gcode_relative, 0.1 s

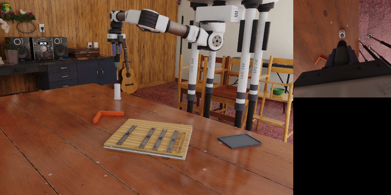R 404 -546 296, 0 0 -100, -100 7 0, 34. Base. Camera 1497 557 439, -76 -60 -27, -62 78 2

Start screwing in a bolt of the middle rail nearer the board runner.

G91 G1 X6.7 Y14.9 Z9.1 A0.0 B0.0 C0.8 S0.0
